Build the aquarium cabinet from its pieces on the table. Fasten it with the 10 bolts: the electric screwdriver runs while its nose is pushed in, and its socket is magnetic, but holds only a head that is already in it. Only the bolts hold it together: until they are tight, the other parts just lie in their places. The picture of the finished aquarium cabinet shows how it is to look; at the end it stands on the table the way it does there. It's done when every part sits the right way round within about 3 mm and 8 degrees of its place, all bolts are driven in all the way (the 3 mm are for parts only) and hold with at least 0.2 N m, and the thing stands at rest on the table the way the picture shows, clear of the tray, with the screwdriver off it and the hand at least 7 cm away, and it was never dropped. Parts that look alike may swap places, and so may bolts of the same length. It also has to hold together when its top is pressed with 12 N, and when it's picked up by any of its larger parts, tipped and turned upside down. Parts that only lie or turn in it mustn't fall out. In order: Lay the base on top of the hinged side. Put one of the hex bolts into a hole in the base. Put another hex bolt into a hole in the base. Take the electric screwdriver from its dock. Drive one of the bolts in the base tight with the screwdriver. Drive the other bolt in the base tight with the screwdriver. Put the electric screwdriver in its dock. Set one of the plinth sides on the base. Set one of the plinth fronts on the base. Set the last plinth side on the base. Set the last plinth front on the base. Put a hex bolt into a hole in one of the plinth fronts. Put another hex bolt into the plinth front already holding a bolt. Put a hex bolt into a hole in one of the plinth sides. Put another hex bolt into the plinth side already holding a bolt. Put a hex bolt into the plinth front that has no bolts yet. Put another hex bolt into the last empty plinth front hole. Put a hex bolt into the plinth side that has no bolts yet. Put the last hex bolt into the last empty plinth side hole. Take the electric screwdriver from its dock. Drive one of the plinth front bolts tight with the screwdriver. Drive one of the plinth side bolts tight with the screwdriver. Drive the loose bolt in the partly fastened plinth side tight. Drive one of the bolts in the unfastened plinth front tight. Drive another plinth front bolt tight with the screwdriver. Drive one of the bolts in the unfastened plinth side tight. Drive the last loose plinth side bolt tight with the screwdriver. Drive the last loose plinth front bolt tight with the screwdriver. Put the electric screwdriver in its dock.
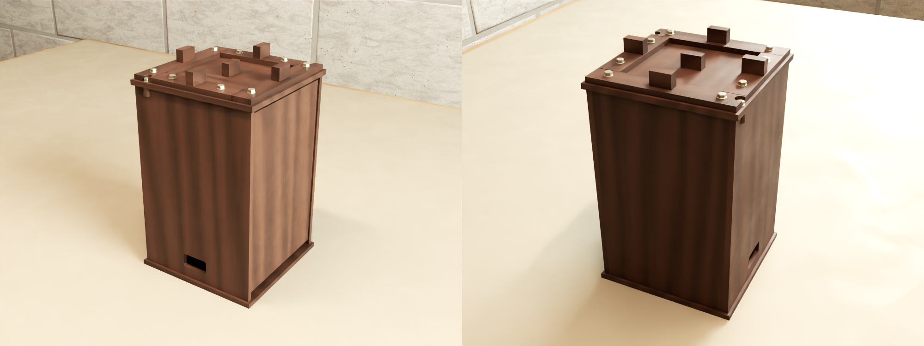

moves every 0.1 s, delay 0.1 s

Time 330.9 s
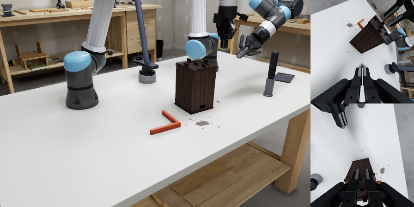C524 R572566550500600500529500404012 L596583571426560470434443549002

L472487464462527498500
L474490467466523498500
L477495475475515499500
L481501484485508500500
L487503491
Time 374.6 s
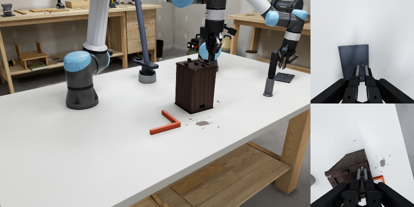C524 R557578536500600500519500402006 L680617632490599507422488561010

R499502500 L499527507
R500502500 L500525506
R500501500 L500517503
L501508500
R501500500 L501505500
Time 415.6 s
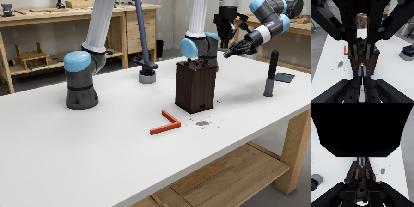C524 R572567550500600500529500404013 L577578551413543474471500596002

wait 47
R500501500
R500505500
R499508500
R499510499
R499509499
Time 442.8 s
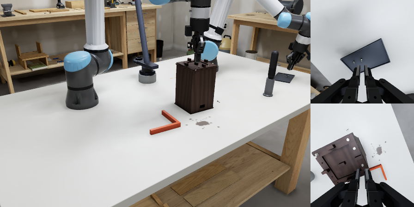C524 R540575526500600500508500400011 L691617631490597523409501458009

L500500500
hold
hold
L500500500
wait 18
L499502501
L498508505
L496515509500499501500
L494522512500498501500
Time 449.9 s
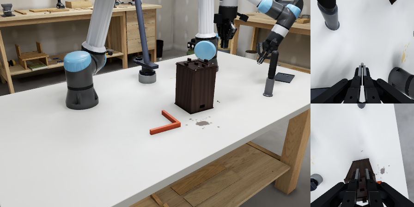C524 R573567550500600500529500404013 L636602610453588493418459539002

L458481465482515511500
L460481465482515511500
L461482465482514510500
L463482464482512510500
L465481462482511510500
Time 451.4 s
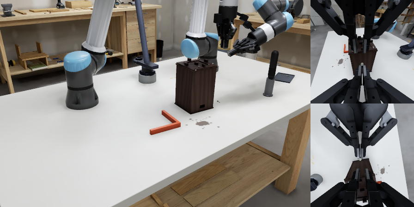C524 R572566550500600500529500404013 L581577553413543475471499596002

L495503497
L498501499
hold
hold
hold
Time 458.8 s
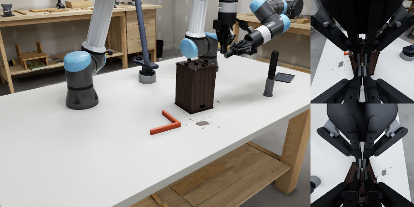C524 R572573550500600500529500404006 L578578551413542474471500596002

L500500499500500500504
L500500500
hold
hold
hold
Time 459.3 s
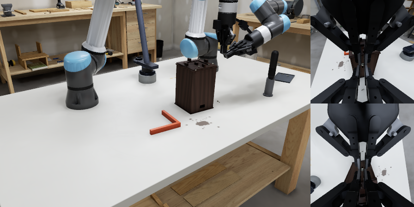C524 R572573550500600500529500404006 L578578551413542474471500596010

L501499500
L504498501
R499500499 L509496504
R496498498500501500500 L515495509501499500500
R490496494500502500500 L520496516504499499500
R481495488500504500500 L525501524507498497500
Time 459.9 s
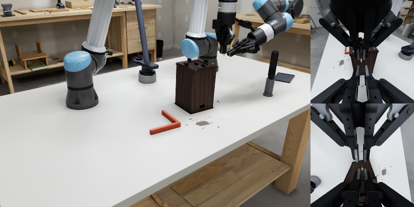C524 R571572549500600500528500404006 L583576554414543473470499595010

R472494482500506500500 L527506530510497495500
R466492476500508500500 L530509536513495494500
R463493474500509501500 L533511539515494493500
R461496472500510501500 L535512541516493492500
R461500472499510500500 L535512541517492492500
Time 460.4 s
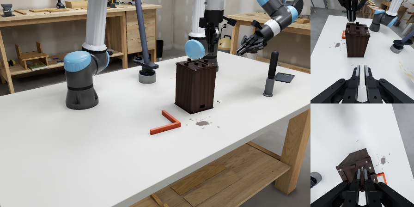C524 R554569538500600501515501401006 L599580572421556476460483590010

R461506471499510500500 L537512542518491491500
R466512475500508501500 L537513540517491491500
R472515481500507501500 L537513539517490490500
R482513488499505501500 L536512537518489490500
R490512493 L539511536518488490500
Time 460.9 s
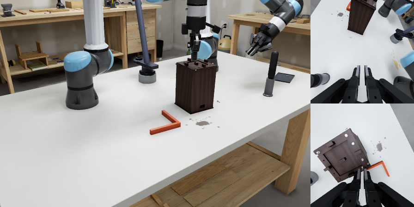C524 R536574526501600501499501400006 L619586594435574482441466573010

R495511496 L542512536517487490500
R498507499 L543514535517486489500
R500503500 L541514531517485489500
L542515530517484489500
L542515528516484489500
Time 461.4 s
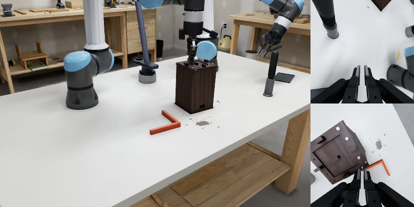C524 R534578524500600500498500400006 L642593612453588492418460542010

R500500500 L543515528516484489500
L546516527515483488500
L550516524515482488500
L552517522515482488500
L551518521514482488500
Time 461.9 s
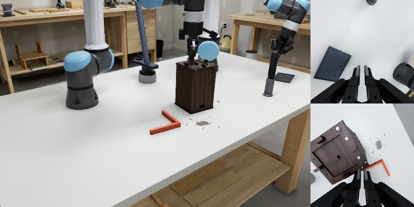C524 R534578524500600500498500400006 L666601625471596505404471504010

L550521520514482487500
L550522516513482487500
L546523513512483489500
L535522511509487491500
L523519508506491493500
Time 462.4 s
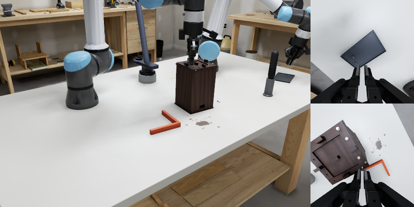C524 R534578524500600500498500400006 L692612634486597520405493468010

L512512505504496495500
L505507502502499497500
L501503501
hold
hold
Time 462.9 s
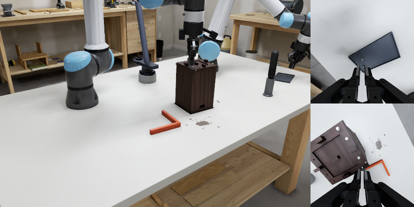C524 R534578524500600500498500400006 L696617637490597524407500463010

hold
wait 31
L500501500
L499506503500499500500
R499501500 L496512508
L494520512500499500500
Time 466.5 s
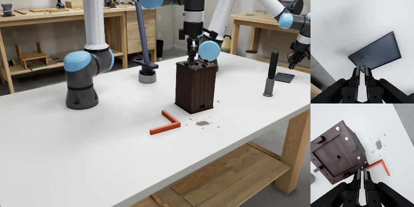C524 R534578524500600500498500400006 L696619637490597524407500462010

R499501500 L493525514500499500500
R500501500 L495521510500499500500
R500501500 L498513504
R501501500 L501507501
R502501500 L501506500
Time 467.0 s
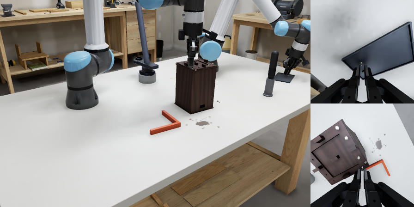C524 R534579524500600500498500400006 L694629642490597524408500461010

hold
R501501500 L500502500500500500490
R500502500
L499499500501500501500
R499501500 L499501501
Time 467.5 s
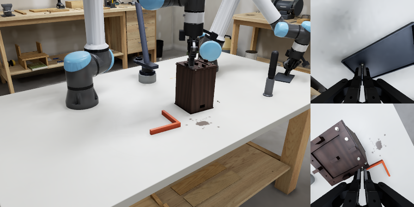C524 R534579524500600500498500400006 L694630642490597524408500461002

L501502500502500500500
L501501500
hold
hold
hold
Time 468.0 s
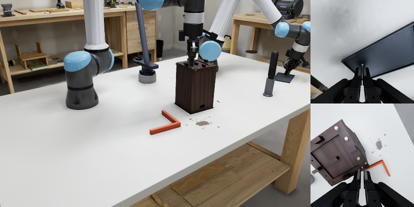C524 R534579524500600500498500400006 L694630642489596526408500461002

hold
hold
hold
hold
hold
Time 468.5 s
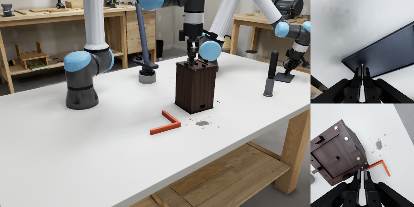C524 R534579524500600500498500400006 L694630642489596526408500461002

hold
hold
hold
hold
hold
hold
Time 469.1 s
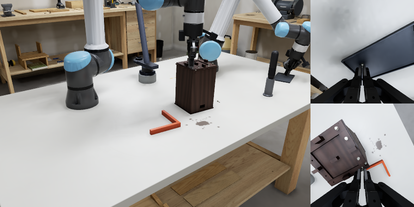C524 R534579524500600500498500400006 L694630642489596526408500461002

hold
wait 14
L500500500
R500501500 L499496500
R500502500 L497491499499501501500
R500502500 L493485496498502502500
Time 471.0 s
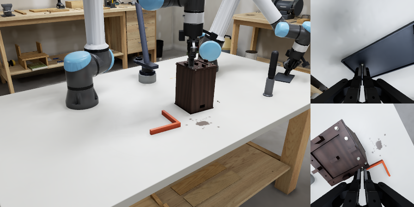C524 R534579524500600500498500400006 L694629642489596526408500461002

R500502500500500500505 L485482494496505504500
L474480490493510506500
R500500500 L464480486491514508500
L457480481489516510500
R500499500 L453480477487518512500
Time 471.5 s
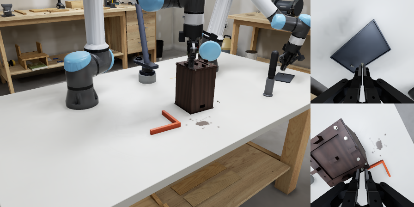C524 R534580524500600500498500400011 L683620638485597519404490475002

R500496501 L454483476486518512500
R504491503 L455484475486518512500
R511486508500498500500 L455484474486517512500
R519484514500495500500 L455484474485517511500
R529484521500492500500 L457484474485516511500
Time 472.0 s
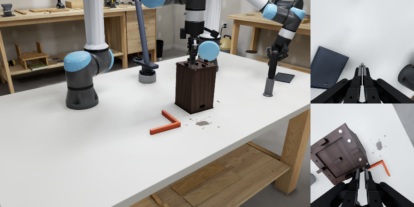C524 R536577526500600500499500400011 L658610625469595503406469513002

R538485526500491500505 L457484473485516511500
R544487528501490500500 L458484472485516511500
R545487528501490500500 L459484470485515511500
R543488529501490500500 L460484468484514511500
R537490527500491499497 L462484467484513510500
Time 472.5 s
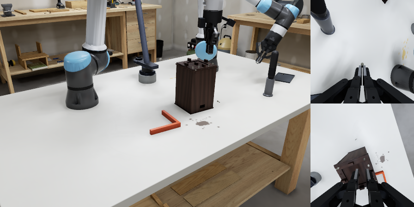C524 R557568539499600500516500401016 L634602611451587491422461549002

R531496522500492499500 L461484465484513510500
R524500516501494499500 L460482462484513510500
R514502509501497500500 L463481462484512510500
R506502504 L466481462484510509500
L467482461484509509500
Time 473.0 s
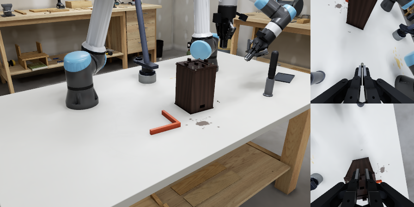C524 R572566549499600500528500404013 L613593592434573483444467576002

L467482461484509509500
L467483460484509509500
R500500500 L468484458484507509500
L468484456485506509500
R500500500500499500500 L471485458486506508500
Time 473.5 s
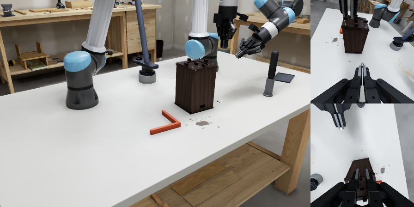C524 R572566550500600500528500404013 L595583571421557477462484591002

L472488462487505507500
L474493468489503506500
L478497478493501504500
L483500486496500502500
L489502493
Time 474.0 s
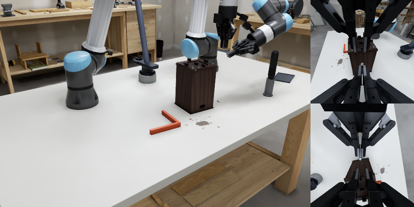C524 R572566550499600500529500404013 L580578553413543475471499596002

L494502497
L498501498
hold
hold
hold
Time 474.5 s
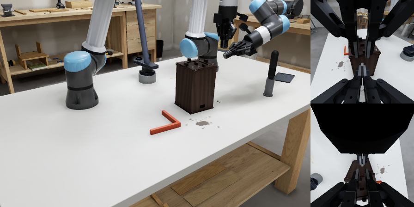C524 R572566550500600500529500404013 L577578551413542474471500596002

hold
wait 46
R500503500
R499507500
R499511499
R499513499
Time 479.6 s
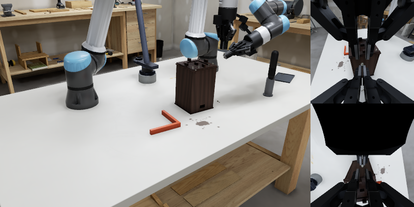C524 R572569550499600500529500404013 L577578551413542474471500596002

R500512500
R500508500
R500504500
R500502499
R500501500
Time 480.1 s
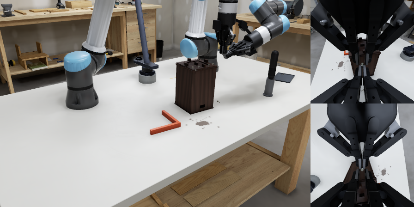C524 R572573549499600500529500404013 L577578551413542474471500596002

hold
R499500500500500500494
hold
hold
L500500501
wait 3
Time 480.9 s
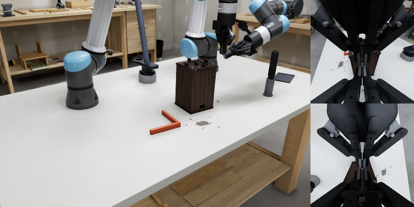C524 R571573549500600500529500404006 L577578551413542474471500596002

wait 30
L500500500500500500514
L500500500500500500504
hold
hold
hold
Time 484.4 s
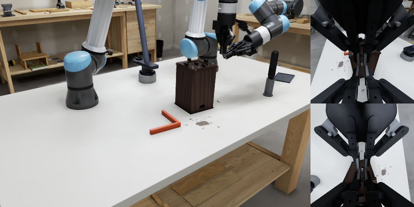C524 R571573549500600500529500404006 L577578551413542474471500596010

hold
L501500501
L503499502
L507497503
R497499500 L515493506501500500500
R492498500500501500500 L522491510503499499500
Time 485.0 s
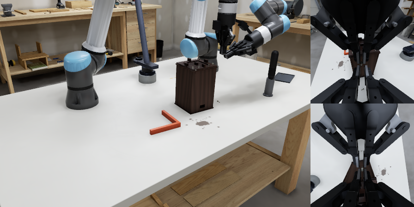C524 R571573549500600500529500404006 L578578552413542473471500596010

R481496498 L530490516506496497500
R470494496500502500500 L536491523510494496500
R459492496500503500500 L538495530514492495500
R451491496500503500500 L539499535516490493500
R449493495500503500500 L539502536517488492500
